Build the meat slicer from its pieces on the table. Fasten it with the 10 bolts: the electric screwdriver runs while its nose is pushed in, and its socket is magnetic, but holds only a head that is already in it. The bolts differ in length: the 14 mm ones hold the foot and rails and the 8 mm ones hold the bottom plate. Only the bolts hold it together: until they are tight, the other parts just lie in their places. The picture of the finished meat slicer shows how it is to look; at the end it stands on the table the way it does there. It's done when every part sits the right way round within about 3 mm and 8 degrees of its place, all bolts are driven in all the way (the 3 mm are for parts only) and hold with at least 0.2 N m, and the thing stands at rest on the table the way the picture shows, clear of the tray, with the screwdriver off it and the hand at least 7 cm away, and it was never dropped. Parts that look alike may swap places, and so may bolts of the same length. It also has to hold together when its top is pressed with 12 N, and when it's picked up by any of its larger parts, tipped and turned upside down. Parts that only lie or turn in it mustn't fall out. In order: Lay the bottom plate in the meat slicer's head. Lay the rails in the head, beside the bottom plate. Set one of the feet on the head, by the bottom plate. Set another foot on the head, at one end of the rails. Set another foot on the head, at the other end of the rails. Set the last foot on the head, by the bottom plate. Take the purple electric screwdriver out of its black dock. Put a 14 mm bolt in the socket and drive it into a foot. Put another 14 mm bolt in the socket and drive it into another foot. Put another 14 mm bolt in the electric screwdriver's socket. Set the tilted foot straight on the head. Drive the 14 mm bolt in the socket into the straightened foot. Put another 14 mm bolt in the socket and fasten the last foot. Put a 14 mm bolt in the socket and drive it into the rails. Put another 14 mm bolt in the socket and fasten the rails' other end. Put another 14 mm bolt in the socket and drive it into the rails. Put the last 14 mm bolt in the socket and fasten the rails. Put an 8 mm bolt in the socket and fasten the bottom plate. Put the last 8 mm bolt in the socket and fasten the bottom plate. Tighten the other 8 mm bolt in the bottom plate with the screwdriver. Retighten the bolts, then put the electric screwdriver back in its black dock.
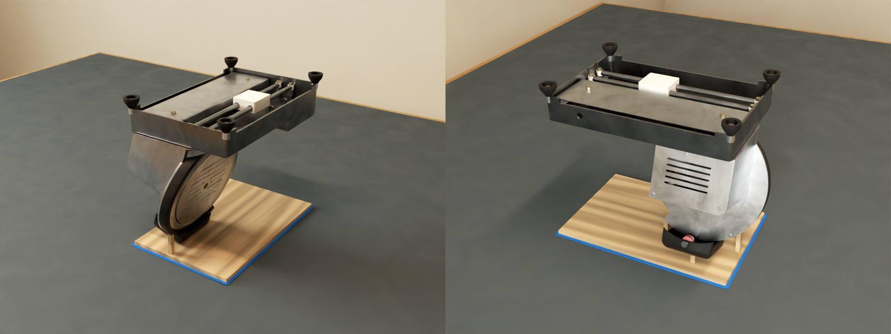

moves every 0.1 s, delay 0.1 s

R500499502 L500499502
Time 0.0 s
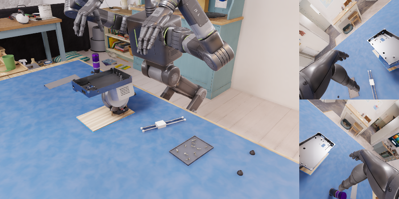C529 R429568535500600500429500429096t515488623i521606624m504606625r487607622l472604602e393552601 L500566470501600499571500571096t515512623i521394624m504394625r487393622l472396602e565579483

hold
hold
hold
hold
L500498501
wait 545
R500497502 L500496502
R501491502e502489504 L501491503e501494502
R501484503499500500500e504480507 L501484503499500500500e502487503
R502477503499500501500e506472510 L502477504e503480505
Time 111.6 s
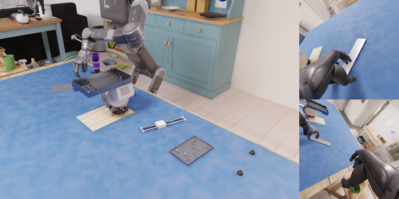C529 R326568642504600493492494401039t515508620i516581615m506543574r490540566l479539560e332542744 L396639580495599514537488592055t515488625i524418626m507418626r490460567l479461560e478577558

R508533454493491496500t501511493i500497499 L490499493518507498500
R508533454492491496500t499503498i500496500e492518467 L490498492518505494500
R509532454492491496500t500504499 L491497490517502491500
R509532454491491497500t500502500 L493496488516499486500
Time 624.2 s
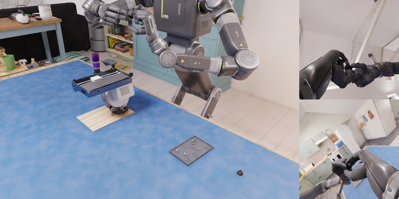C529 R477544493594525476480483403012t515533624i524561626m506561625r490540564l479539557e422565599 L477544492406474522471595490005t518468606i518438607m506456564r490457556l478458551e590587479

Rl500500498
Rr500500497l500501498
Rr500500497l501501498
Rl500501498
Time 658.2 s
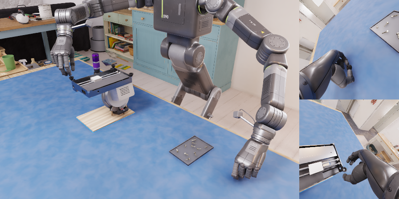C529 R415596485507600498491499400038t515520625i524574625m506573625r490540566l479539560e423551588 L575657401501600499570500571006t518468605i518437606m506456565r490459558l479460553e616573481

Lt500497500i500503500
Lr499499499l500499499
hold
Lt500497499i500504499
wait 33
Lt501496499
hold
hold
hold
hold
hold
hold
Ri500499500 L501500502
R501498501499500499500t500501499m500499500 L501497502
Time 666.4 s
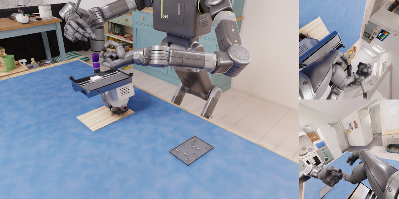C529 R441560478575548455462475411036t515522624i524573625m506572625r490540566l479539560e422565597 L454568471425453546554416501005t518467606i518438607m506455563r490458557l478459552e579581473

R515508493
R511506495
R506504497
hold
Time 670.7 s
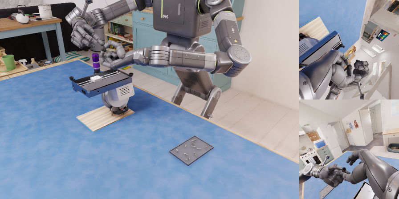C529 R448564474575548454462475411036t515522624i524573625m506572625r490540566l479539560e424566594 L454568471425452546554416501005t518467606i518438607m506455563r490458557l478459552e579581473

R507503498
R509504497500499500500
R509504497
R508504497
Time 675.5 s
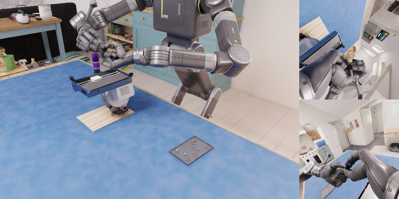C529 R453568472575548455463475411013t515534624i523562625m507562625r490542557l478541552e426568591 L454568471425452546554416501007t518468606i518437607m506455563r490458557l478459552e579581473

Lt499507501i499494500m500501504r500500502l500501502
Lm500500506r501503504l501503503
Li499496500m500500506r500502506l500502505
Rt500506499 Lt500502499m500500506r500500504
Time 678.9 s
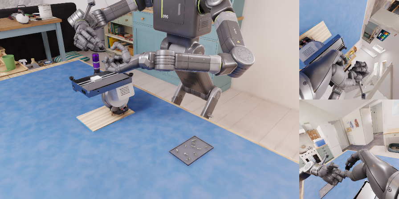C529 R450567474574550456464475410013t515533624i523562625m506561625r490542557l478541552e425567593 L460571468425454548554416503018t517476606i517430607m506456574r490460566l479461559e583582474

R497504503503500506500e496489501 L520504492475510501500e506489494
R497505503503500506500 L520501493469511501500
R497504504502500507500 L521500495466512501500
R497505504502500509500 L521499496465513501500
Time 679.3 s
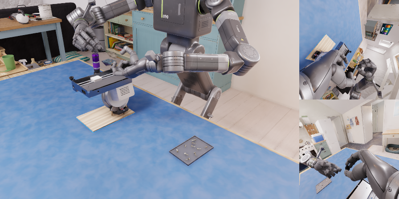C529 R449569474570558459466477409013t515533624i523562625m506561625r490542557l478541552e423563593 L469574465433472569556421523018t517476606i517430607m506456574r490460566l479461559e586579473

R497506503502501510500 L522499496464514501500
R496507502501502511500 L524498497464514501500
R495508502501504513500 L526497497465514501500
R494509502500505516500 L527497498465514501500
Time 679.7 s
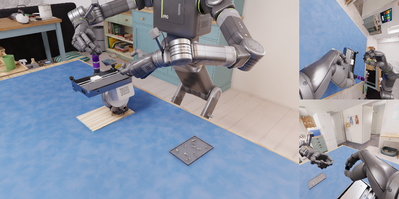C529 R447572475562568460468475409013t515533624i523562625m506561625r490542557l478541552e422560594 L478576464448510585564439547018t517476606i517430607m506456574r490460566l479461559e589573470

R494510501500506517500 L527497498465515501500
R493511499500507517500 L529496498465515501500
R493511496501508517500 L530495498465515500500
R494511494503508517500 L531495499465516500500
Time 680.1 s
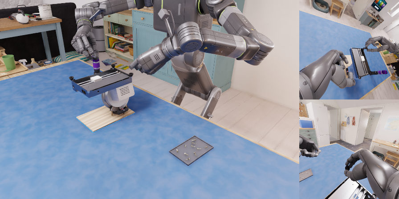C529 R444577475542579456467468411013t515533624i523562625m506561625r490542557l478541552e421556595 L490577462464549579575465556018t517476606i517430607m506456574r490460566l479461559e596567469

R494511492505509516500 L532495501466517499500
R495511489508509514500 L531495502467517497500
R495511487511509513500 L531494503467517496500
R496511485514507511500 L530494504467517495500e523479505
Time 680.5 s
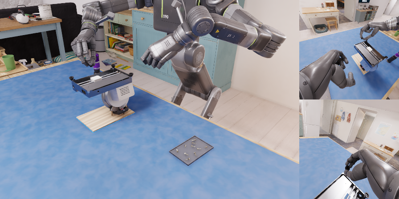C529 R441583471519589458464467413013t515533624i523562625m506561625r490542557l478541552e423555589 L503577461480582554587489548018t517476606i517430607m506456574r490460566l479461559e605560470

R496512484517506509500t499506498 L529494505469517495500
R497512483519505507500 L526494506472517495500
R499512484520504505500 L522496506476515495500
R500514486518503503500t500507498i500497499 L516497504482511496500
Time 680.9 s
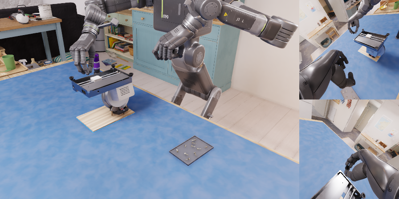C529 R439588465504598478460482410013t514533624i523561625m506561625r490542557l478541552e430549575 L515576461495598517596500529018t517476606i517430607m506456574r490460566l479461559e614552473

R500515490513502502500 L510498503489507497500
R500516495508501501500e518499482 L504498502495504499500
R500514499t501507498 L501498503
R500510500501500501500 L500498502500500500500
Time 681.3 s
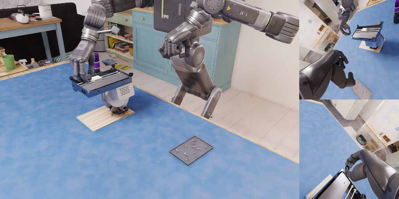C529 R439595461501600498458499409013t514533624i524561625m506561625r490542557l478541552e440547563 L521576461500600499598500517018t517476606i517430607m506456574r490460566l479461559e617549474

R500506501 L500498502
hold
hold
hold
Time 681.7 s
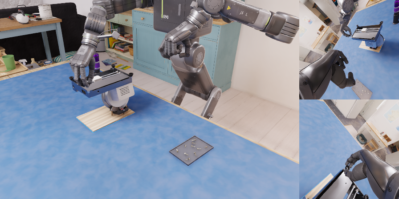C529 R439598460500600499458499409013t514534624i524561625m506561625r490542557l478541552e441548562 L521575461500600499599500517018t517476606i517430607m506456574r490460566l479461559e618549474

hold
Rm500495498
hold
Ri499497499
hold
Rm500496498
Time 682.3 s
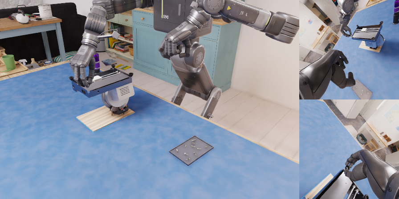C529 R439598460500600499458499409013t515533624i524561625m506561625r490542557l478541552e441548562 L521575461500600499598500517018t517476606i517430607m506456574r490460566l479461559e618549474

hold
hold
hold
hold
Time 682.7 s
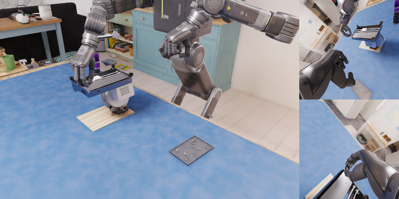C529 R439598460500600499458499409013t515533624i523561625m506561625r490542557l478541552e441548562 L521575461500600499598500517018t517476606i517430607m506456574r490460566l479461559e618549474

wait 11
Rt501507499
hold
Rt501507498
hold
hold
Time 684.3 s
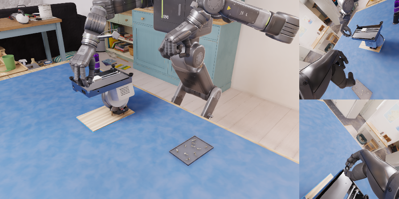C529 R439598460500600499458499409013t515533625i523561625m506561625r490542557l478541552e441548562 L521575461500600499598500517018t517476606i517430607m506456574r490460566l479461559e618549474

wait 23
Rt500507498
hold
hold
R500501502499500500500
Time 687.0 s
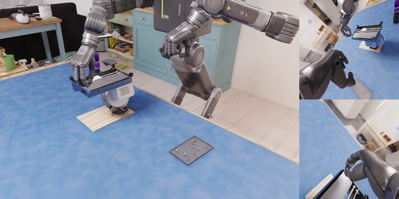C529 R439598460500600499458499409013t515533624i523561625m506561625r490542557l478541552e441548562 L521575461500600499598500517018t517476606i517430607m506456574r490460566l479461559e618549474

R500503502
R499505502499500499500
R499506501
R499506501499500500500
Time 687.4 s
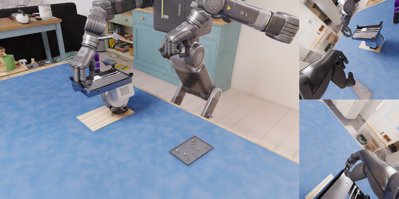C529 R438600460501600498458499409013t515533624i523561625m506561625r490542557l478541552e441549562 L521575461500600499598500517018t517476606i517430607m506456574r490460566l479461559e618549474

R500505501
R500504502i499496499
R500503502
hold
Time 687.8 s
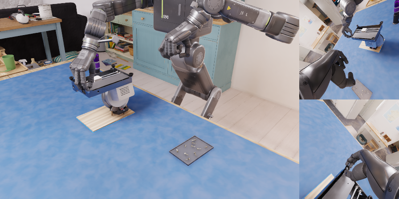C529 R438602460500600498458498409013t515533624i523561625m506561625r490542557l478541552e441550563 L521575461500600499598500517018t517476606i517430607m506456574r490460566l479461559e618549474

hold
R500501501
hold
Ri500497499
R500500502t500507498
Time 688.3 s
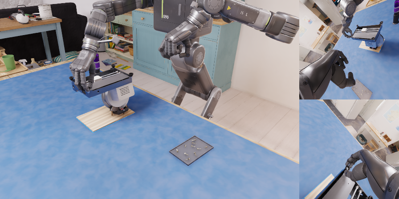C529 R438603460500600497458498409013t515533624i523561625m506561625r490542557l478541552e441551562 L521575461500600499598500517018t517476606i517430607m506456574r490460566l479461559e618550474

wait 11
Rt501507498
hold
hold
hold
hold
Rm500497499
hold
Rt500503500i500499500m500499500
Rt500499500i500501500m500501500
Rt500499500
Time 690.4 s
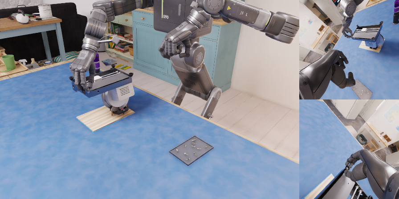C529 R438603460500600497458498409014t515532624i524561625m506562625r490542557l478541552e441551563 L521575461500600499598500517018t517476606i517430607m506456574r490460566l479461559e618550474

Rt500498500i500502500m500502500
Rt500498500i500502500m500502500
Rt500496500i500504500m500504500
Rt500490500i500510500m500509500r500500502l500500502
Rm500509500r500498506l500499503
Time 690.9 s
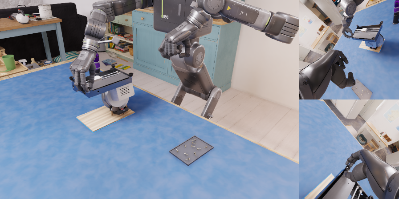C529 R438603460500600498458498409019t514530624i524564625m506564625r490542557l478541552e441551563 L521575461500600499598500517018t517476606i517430607m506456574r490460566l479461559e618550474

hold
Rr500499502l501497504
Rr500500502l501498503
Rr500500502l501499503
